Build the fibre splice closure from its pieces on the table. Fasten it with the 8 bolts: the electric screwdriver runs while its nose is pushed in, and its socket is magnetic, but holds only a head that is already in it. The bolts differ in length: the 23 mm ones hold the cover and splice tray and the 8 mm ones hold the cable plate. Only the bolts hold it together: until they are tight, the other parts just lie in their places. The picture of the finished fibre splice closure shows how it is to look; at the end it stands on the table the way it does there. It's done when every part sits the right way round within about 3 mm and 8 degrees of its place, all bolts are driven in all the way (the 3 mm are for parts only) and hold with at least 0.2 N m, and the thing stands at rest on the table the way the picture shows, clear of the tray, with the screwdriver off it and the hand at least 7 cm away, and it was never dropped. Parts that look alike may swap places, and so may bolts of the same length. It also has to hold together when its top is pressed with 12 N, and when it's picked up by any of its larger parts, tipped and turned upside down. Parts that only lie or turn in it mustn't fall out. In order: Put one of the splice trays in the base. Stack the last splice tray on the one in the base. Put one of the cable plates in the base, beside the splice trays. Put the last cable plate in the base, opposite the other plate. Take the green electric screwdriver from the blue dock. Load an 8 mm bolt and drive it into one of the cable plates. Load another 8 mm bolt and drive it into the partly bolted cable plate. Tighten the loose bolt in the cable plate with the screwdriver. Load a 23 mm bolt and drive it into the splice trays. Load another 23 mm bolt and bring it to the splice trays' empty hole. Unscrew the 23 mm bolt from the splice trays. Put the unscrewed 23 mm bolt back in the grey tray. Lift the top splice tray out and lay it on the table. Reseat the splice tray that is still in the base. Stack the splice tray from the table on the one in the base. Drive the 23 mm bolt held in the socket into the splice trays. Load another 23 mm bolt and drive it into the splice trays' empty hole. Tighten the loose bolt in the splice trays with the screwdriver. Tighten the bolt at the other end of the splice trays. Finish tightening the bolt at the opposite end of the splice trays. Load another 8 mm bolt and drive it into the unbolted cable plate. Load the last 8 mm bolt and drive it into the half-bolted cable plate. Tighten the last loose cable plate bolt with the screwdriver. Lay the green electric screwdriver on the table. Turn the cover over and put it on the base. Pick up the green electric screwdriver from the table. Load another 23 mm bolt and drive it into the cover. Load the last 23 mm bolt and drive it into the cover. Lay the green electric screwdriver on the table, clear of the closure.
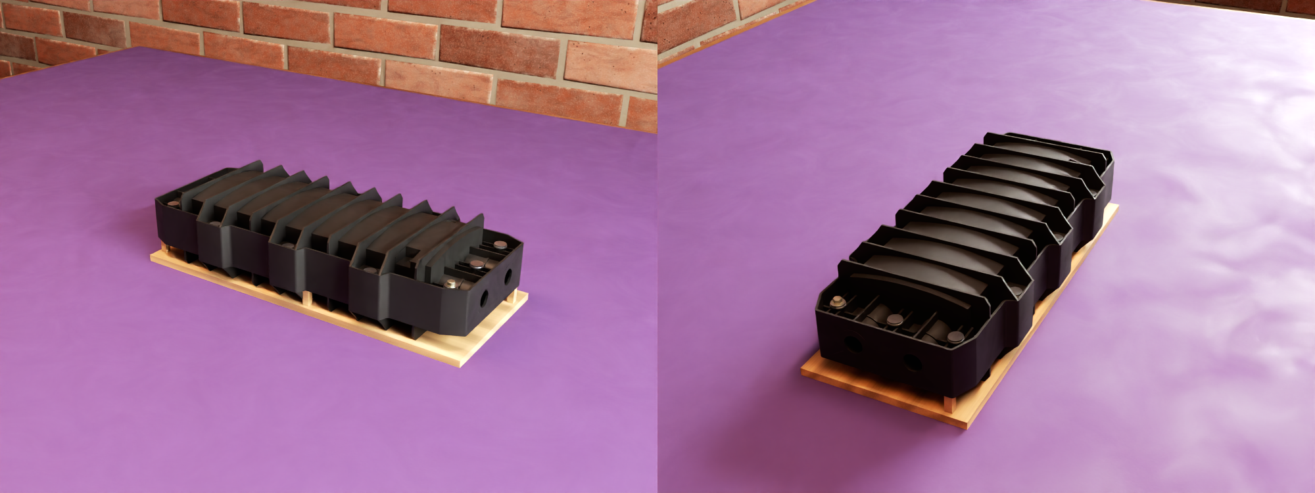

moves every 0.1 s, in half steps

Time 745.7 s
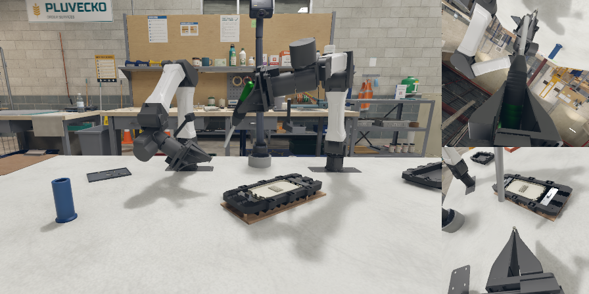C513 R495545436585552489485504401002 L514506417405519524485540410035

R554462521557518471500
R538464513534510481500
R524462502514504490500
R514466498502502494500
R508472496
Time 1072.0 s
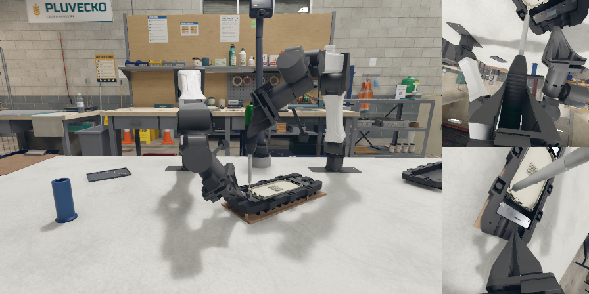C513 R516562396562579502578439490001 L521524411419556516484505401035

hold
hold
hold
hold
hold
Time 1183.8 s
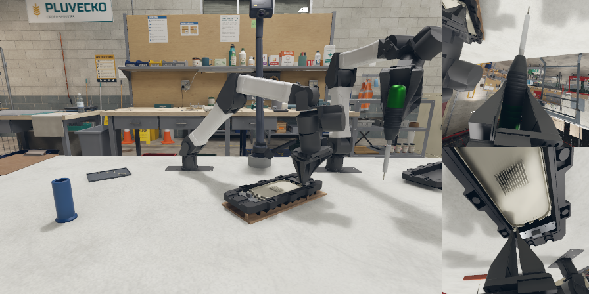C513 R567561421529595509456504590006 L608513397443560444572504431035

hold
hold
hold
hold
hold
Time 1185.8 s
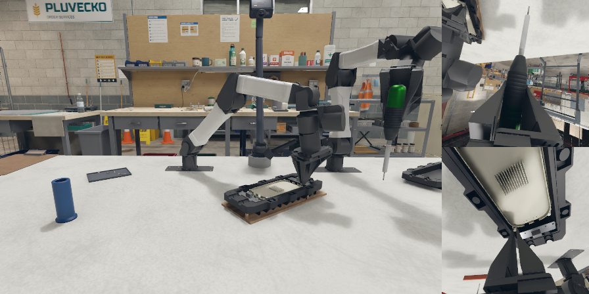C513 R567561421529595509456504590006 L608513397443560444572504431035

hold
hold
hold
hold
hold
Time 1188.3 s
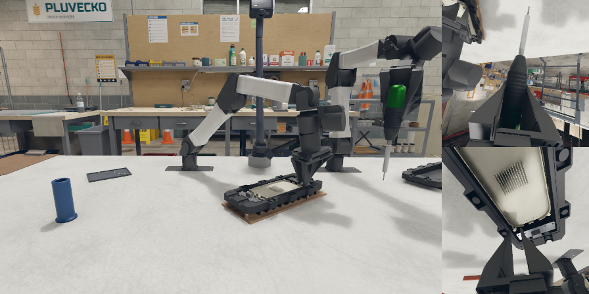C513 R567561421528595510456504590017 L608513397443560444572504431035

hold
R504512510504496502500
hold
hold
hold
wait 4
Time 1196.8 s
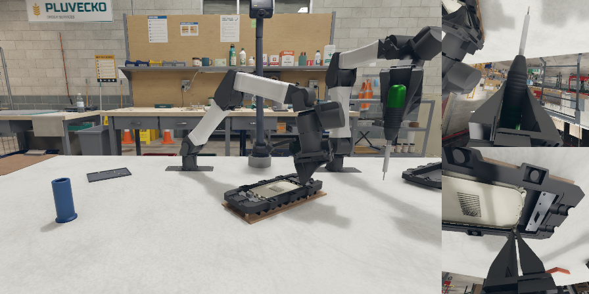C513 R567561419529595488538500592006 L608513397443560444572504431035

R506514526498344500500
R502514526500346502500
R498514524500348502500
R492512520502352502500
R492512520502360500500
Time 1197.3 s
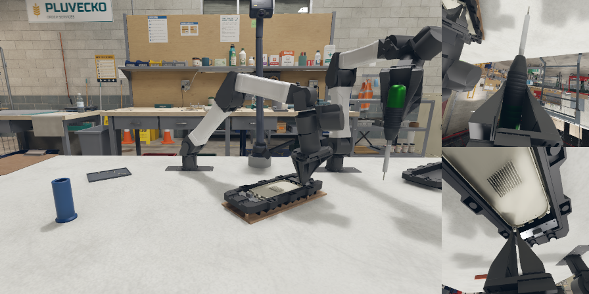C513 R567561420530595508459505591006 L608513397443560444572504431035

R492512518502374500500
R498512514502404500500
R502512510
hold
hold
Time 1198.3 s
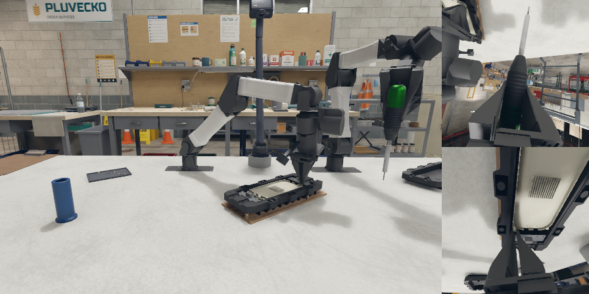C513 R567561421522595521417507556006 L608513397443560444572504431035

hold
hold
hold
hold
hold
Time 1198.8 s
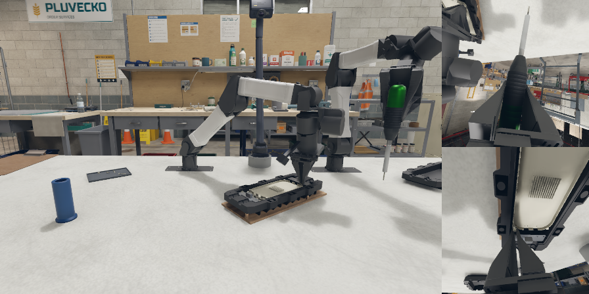C513 R567561421521595521417506556006 L608513397443560444572504431035

hold
hold
hold
hold
hold
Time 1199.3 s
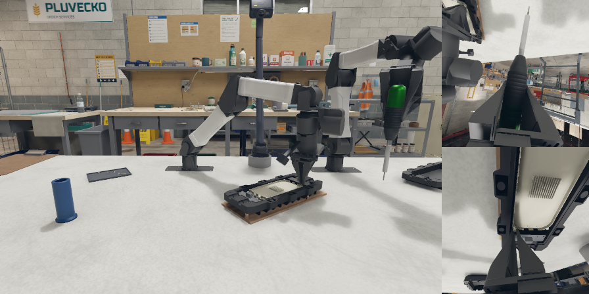C513 R567561421521595521417506556006 L608513397443560444572504431035

hold
hold
hold
R504510506506496500514
R504510506506496500511
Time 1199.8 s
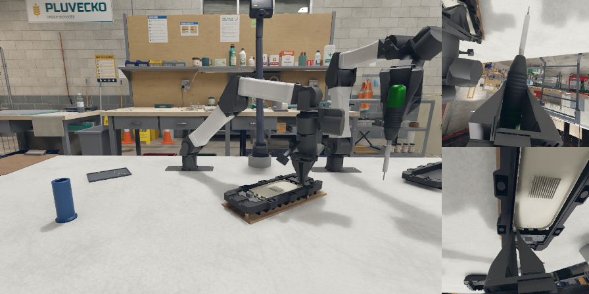C513 R567561421521595521417506556008 L608513397443560444572504431035

hold
hold
hold
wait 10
R502510502504502500500
R504494490500526498500
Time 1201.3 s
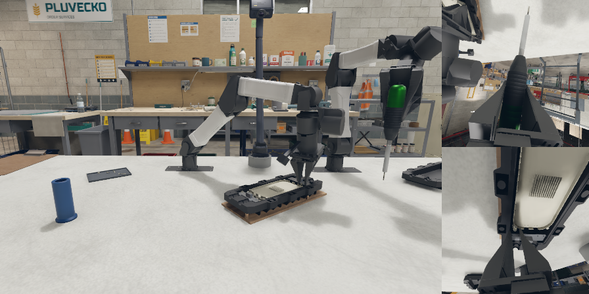C513 R567561421522595521417507555017 L608513397443560444572504431035

R504478474496560494500
R505472468496598492500
R507470466498626488500
R507470472500644488500
R510470480502652488500
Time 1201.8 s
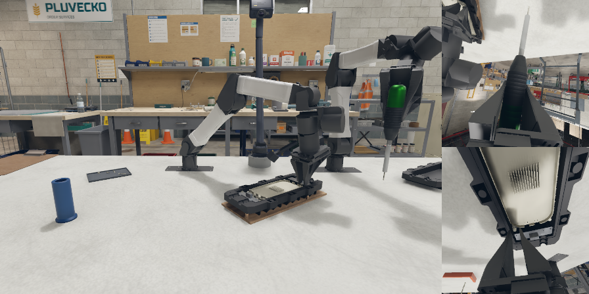C513 R567561420529595512448505585017 L608513397443560444572504431035

R510470484504654488500
R508470486504654488500
R504470490504654488500
R498474490504654490500
R492490496504654496500
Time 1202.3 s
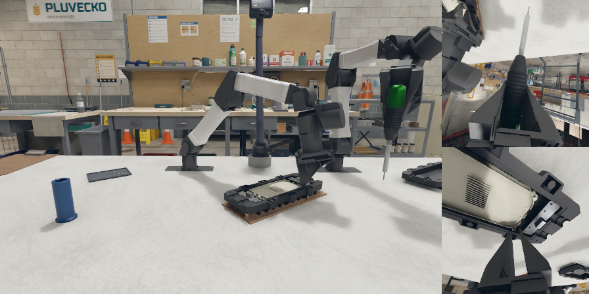C513 R566561419530595492526500597017 L608513397443560444572504431035

R488506500506654502500
R486510502506654504500
R484508502506656506500
R482508506506654506500
R480508508506654508500
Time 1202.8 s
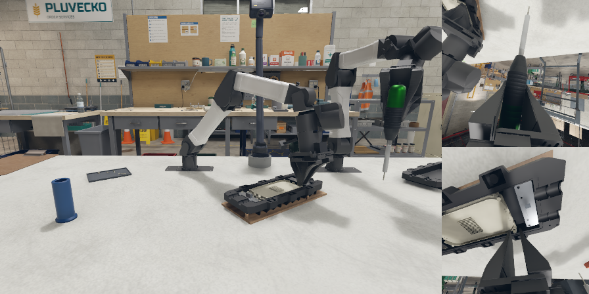C513 R565561420515596477588497547017 L608513397443560444572504431035

R484510506506654508500
R484516506506652508500
R484520506506642508500
R484522506504630510500
R490520502504598508500
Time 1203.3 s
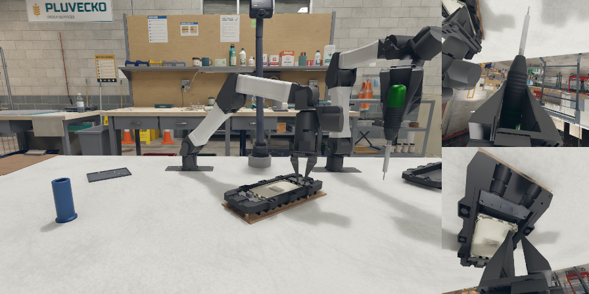C513 R564561421498597476597497477017 L608513397443560444572504431035

R498518498
hold
R498514498
hold
hold
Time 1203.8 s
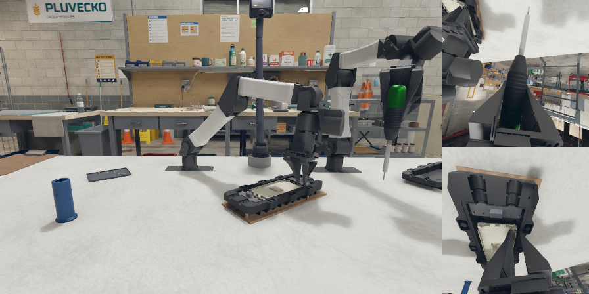C513 R564562421490597480584498446017 L608513397443560444572504431035

hold
hold
hold
hold
hold
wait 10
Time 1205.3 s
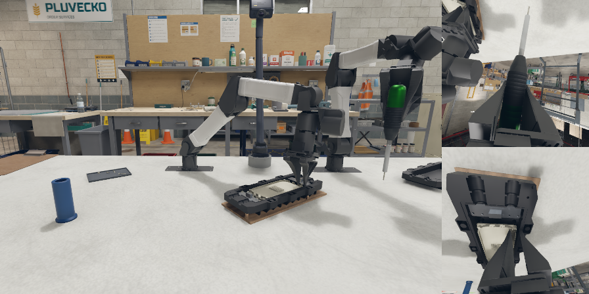C513 R564562421489597480584498445017 L608513397443560444572504431035

R496514498500502506483
hold
hold
hold
hold
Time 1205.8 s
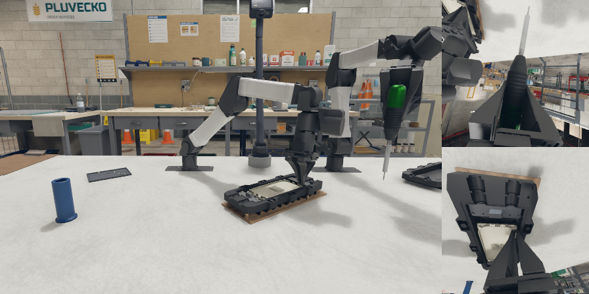C513 R564562421489597480584498445006 L608513397443560444572504431035

hold
hold
hold
hold
hold
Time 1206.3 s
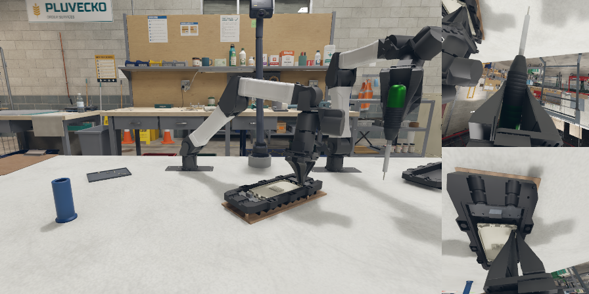C513 R564562421489597480584498445006 L608513397443560444572504431035

hold
hold
hold
hold
hold
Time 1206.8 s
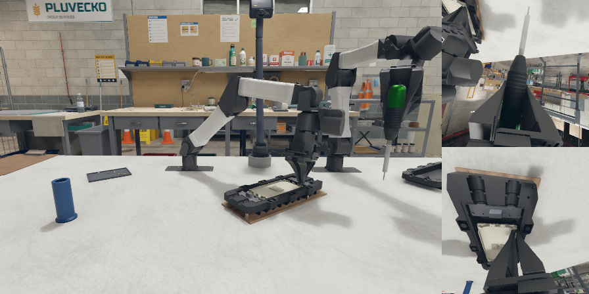C513 R564562421489597480584498445006 L608513397443560444572504431035

R504498494496478498500
R514480488492448490500
R518472482488408488500
R520472480484376488500
R520472482482356490500
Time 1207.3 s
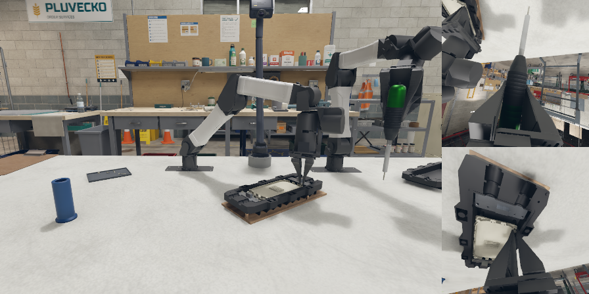C513 R564561420495597477595497469006 L608513397443560444572504431035

R520472482480348490500
R520472484480344490500
R520474486480344490500
R518474488482346492500
R516476490482346492500
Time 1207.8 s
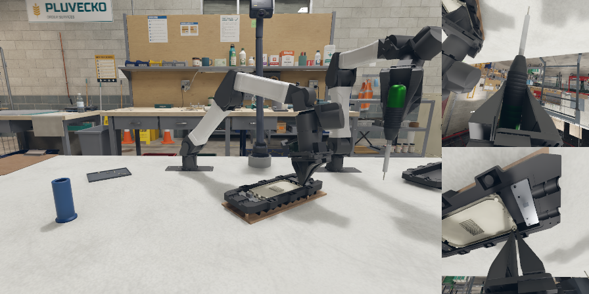C513 R565561419518596477584497555006 L608513397443560444572504431035

R514476494482346492500
R512478496484346492500
R506492502490346494500
R500508508496348500500
R496514512498348500500
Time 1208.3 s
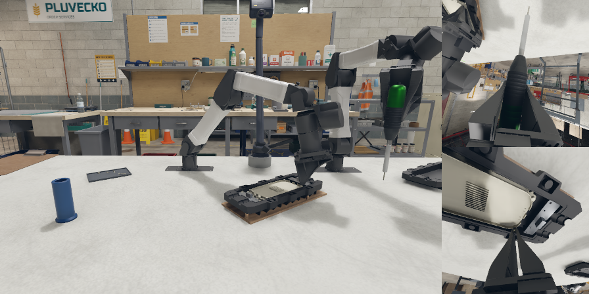C513 R566561419531595493517502599006 L608513397443560444572504431035

R494514514498348502500
R494514514500350502500
R492514516500352502500
R494514516502360502500
R494514514502370502500
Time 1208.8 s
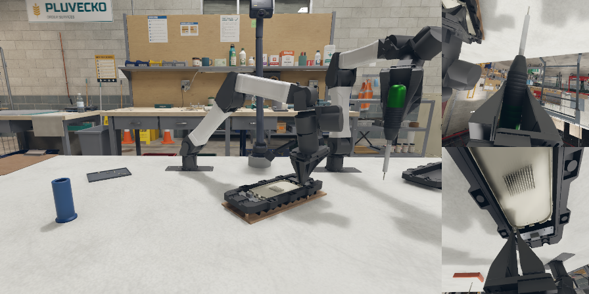C513 R566561420528595513441506581006 L608513397443560444572504431035

R496514510502400502500
R500512506
R500512504504460500500
hold
R500512502
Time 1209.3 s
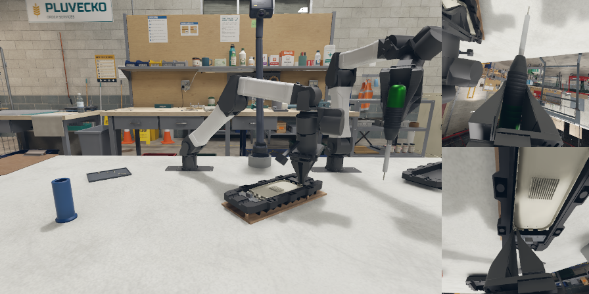C513 R566561420522596520418507557006 L608513397443560444572504431035

hold
hold
hold
hold
hold
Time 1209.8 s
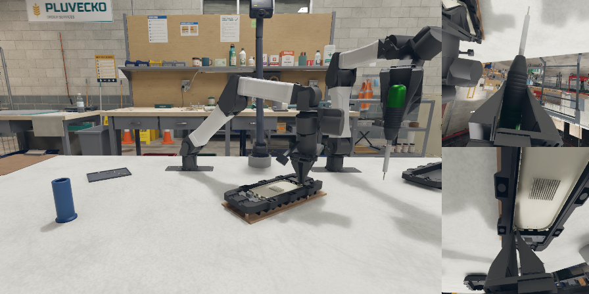C513 R566561420522596520417507555006 L608513397443560443572504431035

hold
hold
hold
hold
hold
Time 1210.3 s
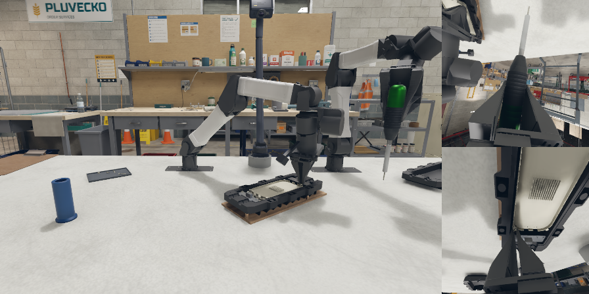C513 R566561420522596520417507555006 L608513397443560443572504431035

hold
hold
hold
hold
hold
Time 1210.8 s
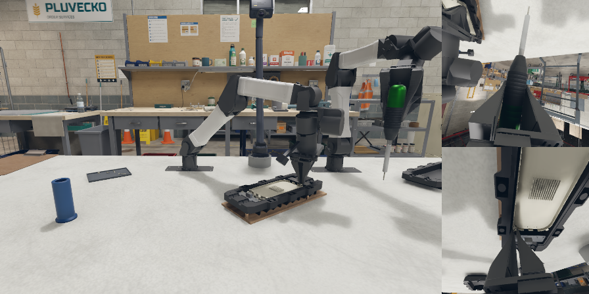C513 R566561420522596520417507555006 L608513397443560443572504431035

hold
hold
hold
hold
hold
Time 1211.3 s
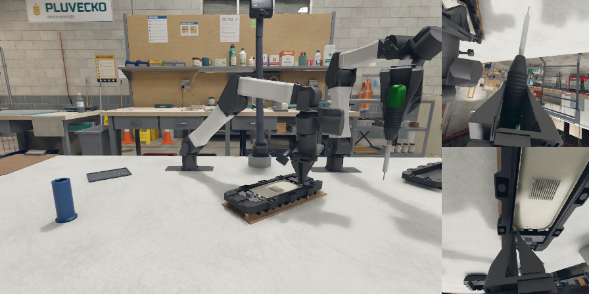C513 R566561420522596520417507555006 L608513397443560443572504431035

hold
hold
hold
hold
hold
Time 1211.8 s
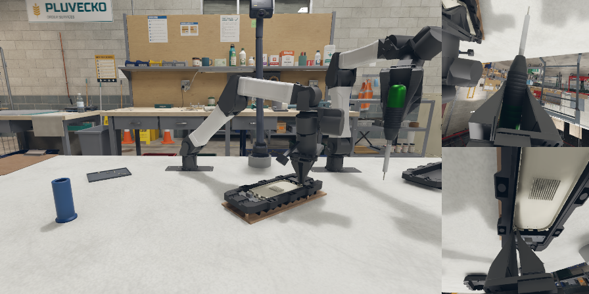C513 R566561420522596520417507555006 L608513397443560443572504431035

hold
hold
hold
hold
hold
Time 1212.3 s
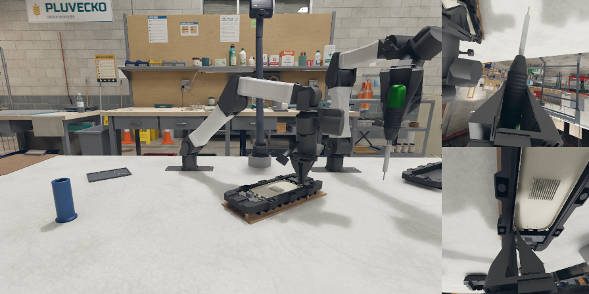C513 R566561420522596520417507555006 L608513397443560443572504431035

hold
hold
hold
hold
hold
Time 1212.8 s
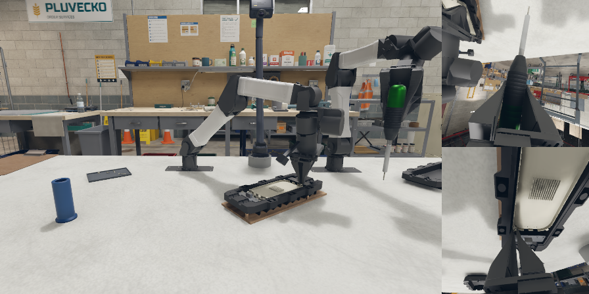C513 R566561420522595520417507555006 L608513397443560443572504431035

hold
hold
hold
hold
hold
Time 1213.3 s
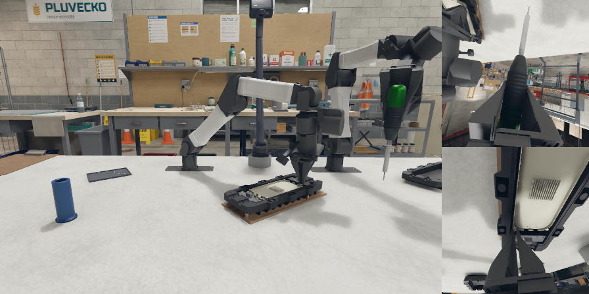C513 R566561420522595520417507555006 L608513397443560443572504431035

hold
hold
hold
hold
hold
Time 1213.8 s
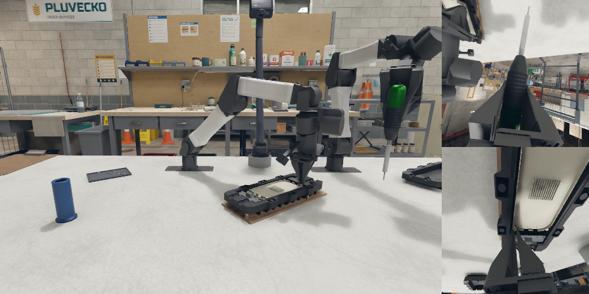C513 R566561420522595520417507555006 L608513397443560443572504431035

hold
hold
hold
hold
hold
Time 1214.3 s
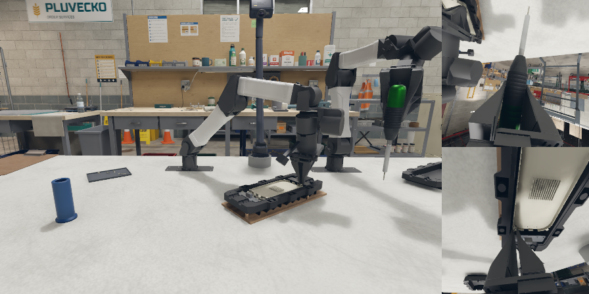C513 R566561420522595520417507555006 L608513397443560443572504431035

hold
hold
R500512502506498500514
R500512502506498500511
hold
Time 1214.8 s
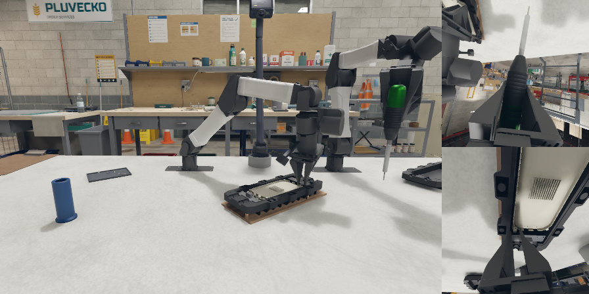C513 R566561421522595521417507555017 L608513397443560443572504431035

hold
hold
hold
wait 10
R500512500504500502500
R502498490500522498500
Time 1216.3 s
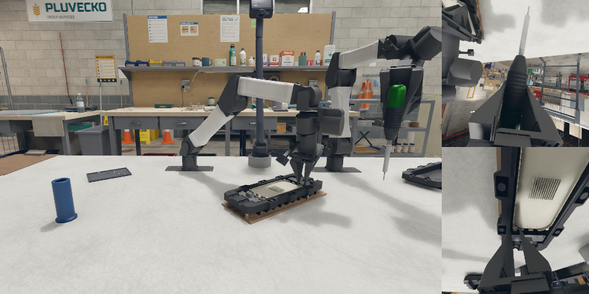C513 R567561421522595521417507555017 L608513397443560443572504431035

R504480478496554494500
R505472472496590492500
R507468470498622490500
R508468474500640490500
R512470480502650488500
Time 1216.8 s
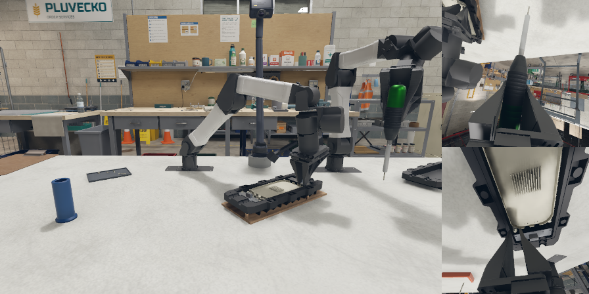C513 R567561419528595512445505584017 L608513397443560443573504431035

R512470486504654488500
R508472490504654486500
R504472492504654488500
R502474492504654488500
R498486494504654494500
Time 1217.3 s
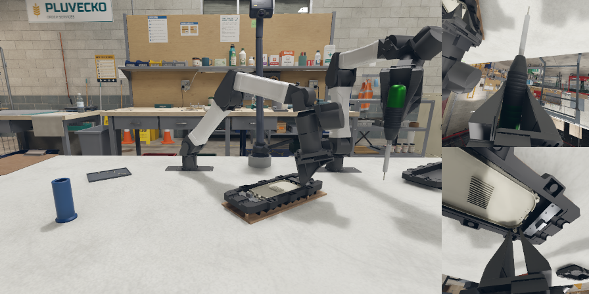C513 R566561419530595492523501597017 L608513397443560443573504431035

R492504500506654502500
R488510504508654506500
R486510506506654506500
R486508510506654506500
R486508510506654506500
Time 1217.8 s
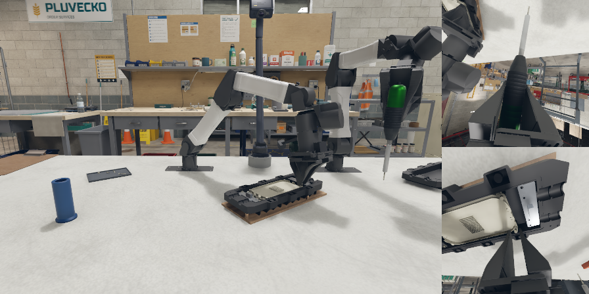C513 R565561420518596478583497556017 L608513397443560443573504431035

R488510510504652506500
R490514510506650508500
R490518510506642508500
R490520508504632510500
R492520508504604508500
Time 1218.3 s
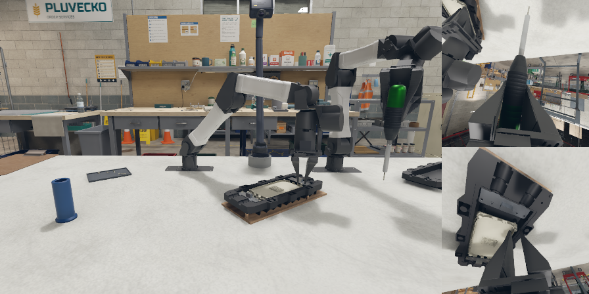C513 R564561420497597476596496473017 L608513397443560443573504431035

R496520504
R500518502
hold
hold
R500514502
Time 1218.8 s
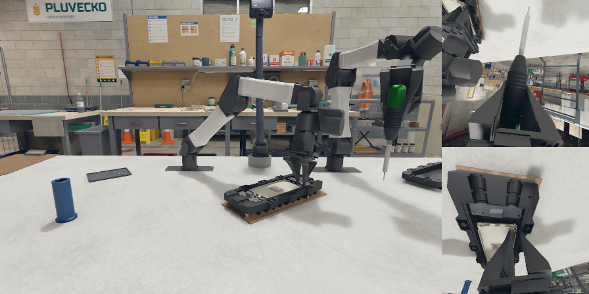C513 R564562421490597480584498446017 L608513397443560443573504431035

hold
hold
hold
hold
hold
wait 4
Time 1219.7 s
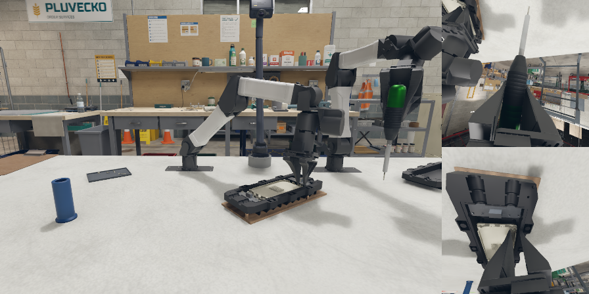C513 R564562421489597480584498445017 L608513397443560443573504431035

hold
hold
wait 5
R498514502500502506483
hold
hold
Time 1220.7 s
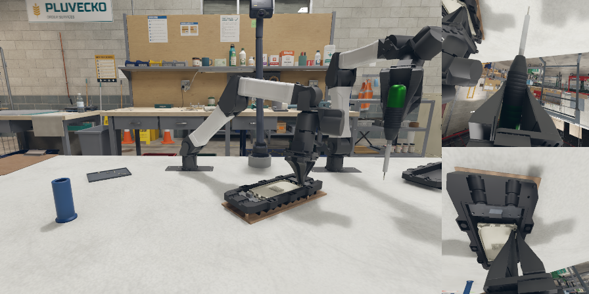C513 R564562421489597480584498445006 L608513397443560443573504431035

hold
hold
hold
hold
hold
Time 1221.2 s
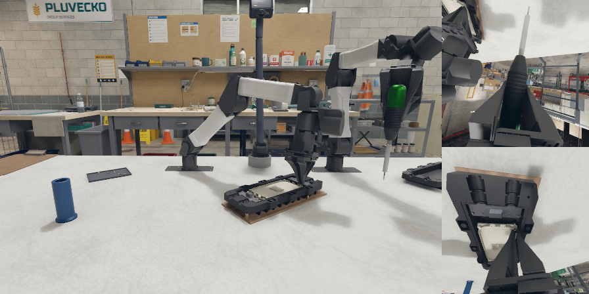C513 R564562421489597480584498445006 L608513397443560443573504431035

hold
hold
hold
hold
hold
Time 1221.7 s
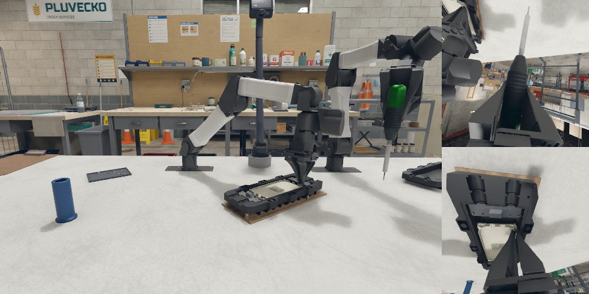C513 R564562421489597480584498445006 L608513397443560443573504431035

hold
hold
R500512500500496504500
R508494494496472496500
R514476486492440490500
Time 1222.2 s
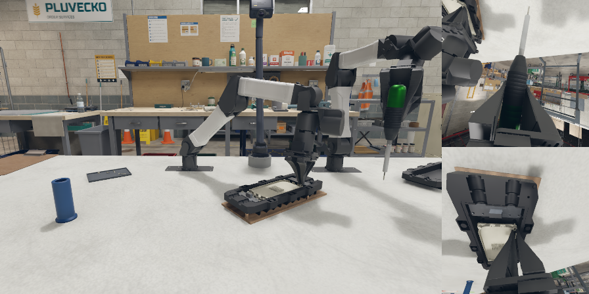C513 R564562420490597479584498446006 L608513397443560443573504431035

R516472480488402488500
R518472478484374488500
R518472480482356488500
R518472480480348490500
R518472482480344490500
